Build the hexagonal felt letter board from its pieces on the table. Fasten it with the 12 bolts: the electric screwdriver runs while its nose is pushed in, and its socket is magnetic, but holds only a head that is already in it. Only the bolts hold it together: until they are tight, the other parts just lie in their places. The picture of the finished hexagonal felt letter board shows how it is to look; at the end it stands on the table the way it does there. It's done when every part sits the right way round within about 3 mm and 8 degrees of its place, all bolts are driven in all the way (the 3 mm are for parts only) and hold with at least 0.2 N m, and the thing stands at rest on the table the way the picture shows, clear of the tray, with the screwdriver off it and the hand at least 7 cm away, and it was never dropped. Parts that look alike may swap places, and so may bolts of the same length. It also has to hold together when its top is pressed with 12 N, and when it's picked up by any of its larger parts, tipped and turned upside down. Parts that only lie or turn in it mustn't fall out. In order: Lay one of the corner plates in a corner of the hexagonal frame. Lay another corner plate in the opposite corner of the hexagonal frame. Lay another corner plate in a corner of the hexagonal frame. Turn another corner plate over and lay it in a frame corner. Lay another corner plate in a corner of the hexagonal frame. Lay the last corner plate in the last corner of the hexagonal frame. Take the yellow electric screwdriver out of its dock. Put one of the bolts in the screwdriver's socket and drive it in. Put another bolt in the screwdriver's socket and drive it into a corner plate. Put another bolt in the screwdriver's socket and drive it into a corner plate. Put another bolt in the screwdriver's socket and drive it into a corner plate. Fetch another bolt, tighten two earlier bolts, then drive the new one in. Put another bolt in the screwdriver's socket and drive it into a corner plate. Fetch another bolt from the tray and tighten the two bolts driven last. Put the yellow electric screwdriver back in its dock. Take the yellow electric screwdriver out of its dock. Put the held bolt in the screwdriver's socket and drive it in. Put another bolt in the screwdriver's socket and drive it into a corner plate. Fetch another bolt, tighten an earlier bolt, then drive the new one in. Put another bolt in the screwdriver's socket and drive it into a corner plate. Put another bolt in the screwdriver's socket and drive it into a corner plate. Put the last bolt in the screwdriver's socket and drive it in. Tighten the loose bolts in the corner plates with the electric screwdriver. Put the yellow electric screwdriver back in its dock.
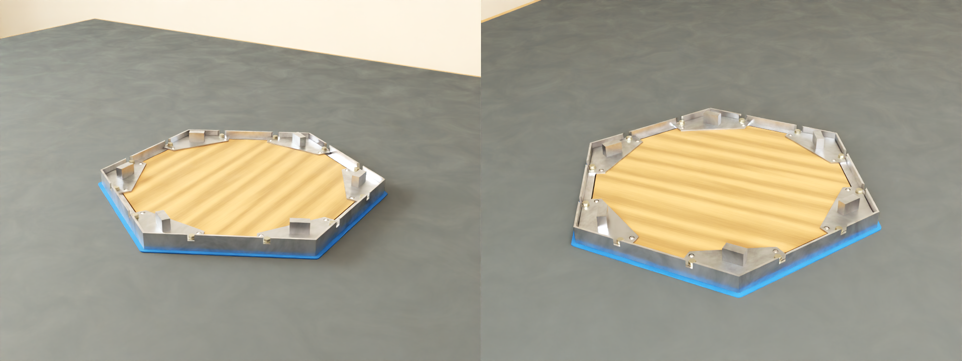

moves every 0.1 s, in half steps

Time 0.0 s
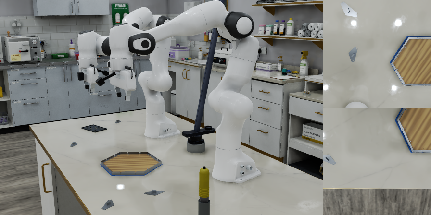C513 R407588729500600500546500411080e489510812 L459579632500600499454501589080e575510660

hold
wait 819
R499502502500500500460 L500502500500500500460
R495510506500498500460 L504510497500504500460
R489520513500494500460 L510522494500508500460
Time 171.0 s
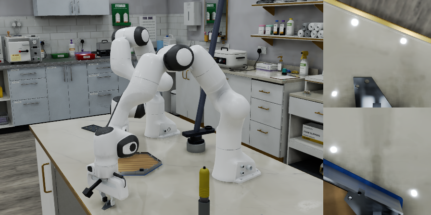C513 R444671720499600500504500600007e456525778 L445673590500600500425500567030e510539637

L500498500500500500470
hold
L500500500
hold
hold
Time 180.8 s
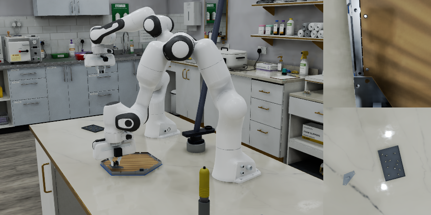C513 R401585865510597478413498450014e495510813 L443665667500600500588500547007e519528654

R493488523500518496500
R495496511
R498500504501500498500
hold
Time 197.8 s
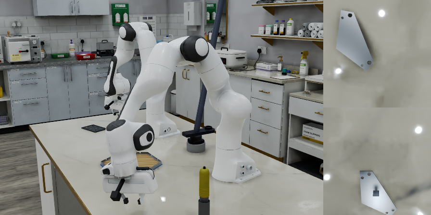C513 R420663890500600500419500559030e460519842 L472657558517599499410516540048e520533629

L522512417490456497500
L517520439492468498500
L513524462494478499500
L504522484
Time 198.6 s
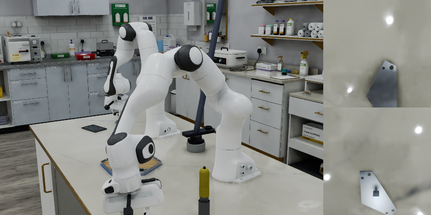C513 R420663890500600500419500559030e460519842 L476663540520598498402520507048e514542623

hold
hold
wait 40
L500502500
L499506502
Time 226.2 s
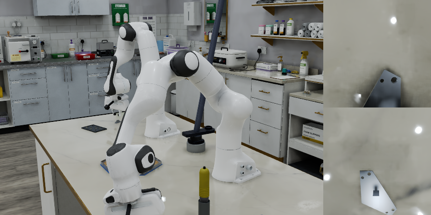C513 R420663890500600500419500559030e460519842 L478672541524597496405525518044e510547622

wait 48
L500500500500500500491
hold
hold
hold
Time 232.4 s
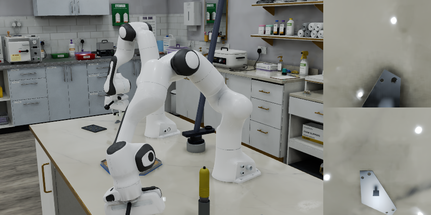C513 R420663890500600500419500559030e460519842 L478671542524597496405524518037e511546623

hold
L500498500
hold
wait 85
R500498500
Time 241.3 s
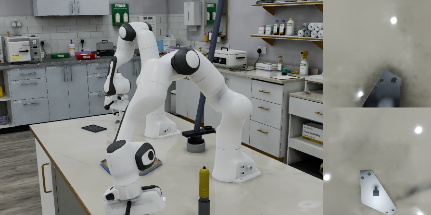C513 R420663890500600500419500559030e460519842 L478670542524597496405524517037e511545623

R500488500 L500496500
R499476497500498500500 L500488500
R496462487496492498500 L500474500
R493456474493484496500 L499460502
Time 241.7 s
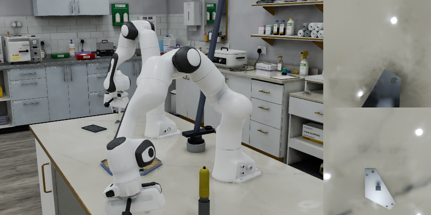C513 R419657888500600498417501555030e464517838 L478666542524597496405524517037e512544623

R488460456489476495500 L496444509504504502500
R484470438483466494500 L490440524511510505500
R481478426479458494500 L482444545518516509500
R479484418478456495500 L474456565527522513500
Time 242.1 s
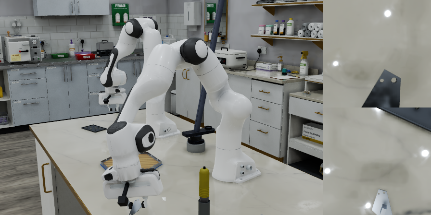C513 R416651874507599487405510530030e470513830 L475654549519598503406517528037e519535626

R480488411475456496500 L469468583532528521500
R480488407474454498500 L467478593537532525500
R480488407473454500500 L463484600537534530500
R479488404472456502500 L462486602538534532500
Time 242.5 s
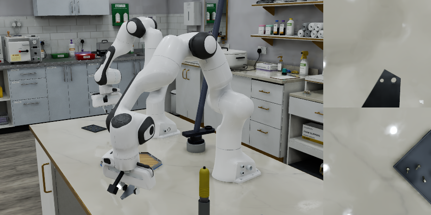C513 R412649854515595472401513494030e471512825 L468649569503597526415489552037e527528627

R480488402471458504500 L465484601537534534500
R480488398470458505500 L465484601533532537500
R483488395468458506500 L462482602531530540500
R483488391467458508500 L460484601530530542500
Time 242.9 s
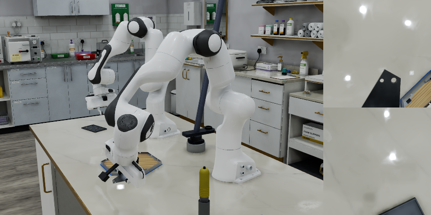C513 R408646832522588458408504461030e470512821 L460646591487586550438454564037e532524628

R487488388468460511500 L461484599528528543500
R489490387468462511500 L463482600527526545500
R492488386465462512500 L463480600526524547500
R493486385464464513500 L465482601525524548500
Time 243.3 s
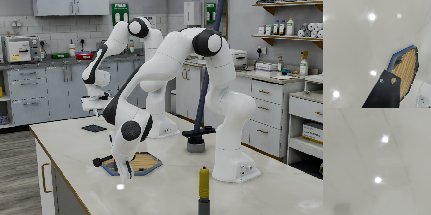C513 R406643808530578446424484436030e468512818 L452642613473567569472426561037e534523629

R496486384464466518500 L466482599524522550500
R499488381464466518500 L467482597522518549500
R504488381462468517500 L467480597521514551500
R508486381462470519500 L465480597520512553500
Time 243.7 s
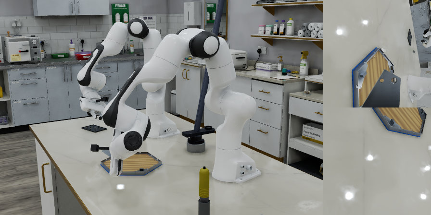C513 R406640782535567434446457427030e464513815 L444637635462543582512414550037e532524629

R512486383461472520500 L465482597520510555500e477514502
R515486386461474523500 L466482599519508556500
R517486390461476523500 L466482599519504556500
R519486391461476525500 L467482597520502555500
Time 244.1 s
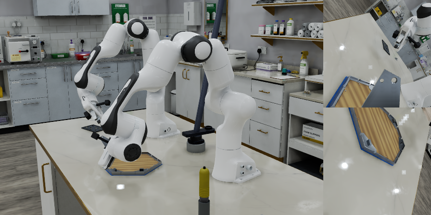C513 R409637761539555426468433433030e461514811 L438634653456517588546420539037e527527629

R523488391459478524500 L467482597518500554500
R527486393459480524500e472512493 L468482596518496554500
R531486399460482527500 L470484586516494548500
R532486404459484529500 L475488568513492540500
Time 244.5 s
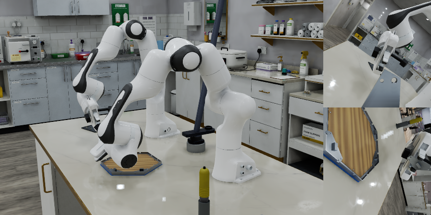C513 R415634738543539419493412453030e455516809 L431630674454489588574440530037e519534628

R533486407459486529500 L481490546509494527500
R532486406459488529500 L490496529506496514500
R526486408457490528500 L494498513504498506500
R520486407457492528500
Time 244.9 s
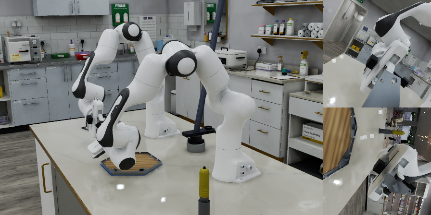C513 R422631715546520414520403488030e448520805 L428628681454478586581449530037e515538628

R510486404459494529500
R506488404461496529500
R503490414465498525500
R500490428470500521500
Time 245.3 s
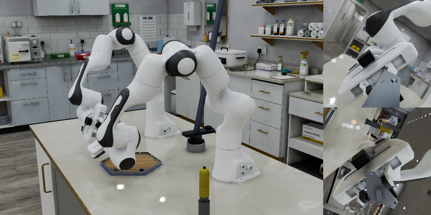C513 R424628698547507412538408513030e438528801 L428628681454478586581449530037e515538628

R498492450479502514500
R499496470487502507500
R498500486
hold
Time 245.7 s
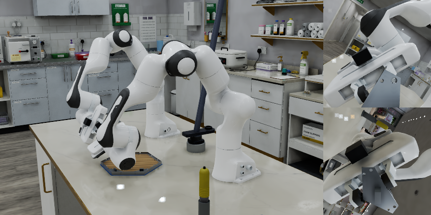C513 R424627690547500412544413523030e434532799 L428628681454478586581449530037e515538628

hold
hold
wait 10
R502500496499500502500
R504500493
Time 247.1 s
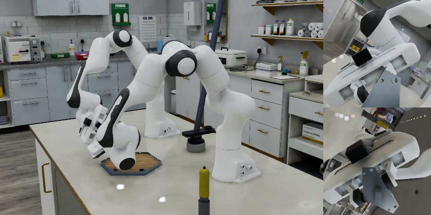C513 R424627690546500411545414523030e434532799 L428628681454478586581449530037e515538628

R509500487500502500500
R512500481
R513500478498502499500
R512498477497504501500
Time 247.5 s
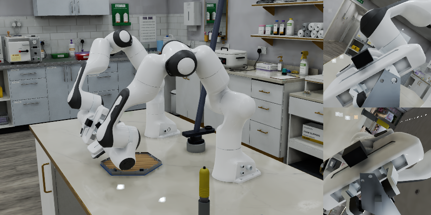C513 R426627686545500411545414523030e433533797 L428628681454478586581449530037e515538628

R511498479
R509498482
R505500489
R504500491
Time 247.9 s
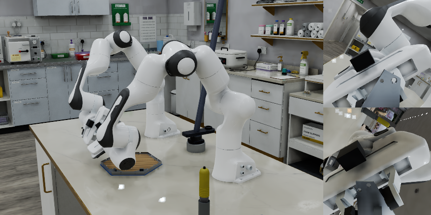C513 R428627682544499410546414523030e433533796 L428628681454478586581449530037e515538628

R504500493
hold
hold
R503500499500500500470
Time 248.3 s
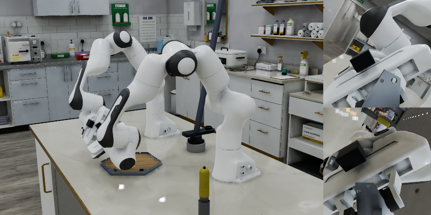C513 R428627681544500410546414523030e433533795 L428628681454478586581449530037e515538628

hold
hold
hold
hold
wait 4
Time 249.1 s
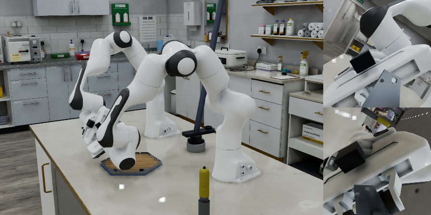C513 R428627681544499410545414523007e433533795 L428628681454478586581449530037e515538628

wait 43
L500500500500500500519
R500500500500500500500
hold
hold
hold
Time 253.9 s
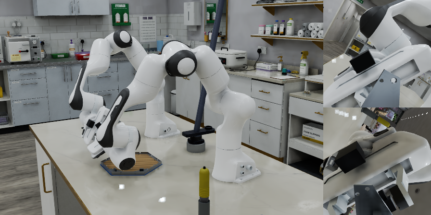C513 R428627681544500410545414523007e433533795 L428628681454478586581449530056e515538628

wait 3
L502502496
L504504491
R499500502 L509506482
R497500505 L513506473
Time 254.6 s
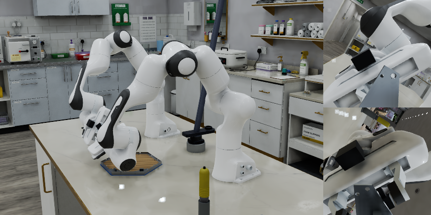C513 R428627681544500410545414523007e433533795 L429629679454478586581449530056e515538627

R495504511504500502500 L522506462498500499504
R492508516511500505500 L531506453494500499500
R493518519523500512500 L540502442487500495500
R496530521539500520500 L548498435480500495500
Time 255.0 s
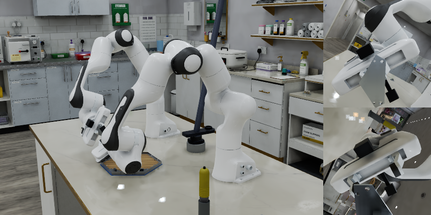C513 R427629685544509411549414515007e437530795 L436630669453483587580449533060e520535625

R502544519555498528500 L555492427474500494500
R505556516570498535500 L562492421469500491500
R506558514574500540500 L559490422467502490500
R504554513572500539500 L557490428469502491500
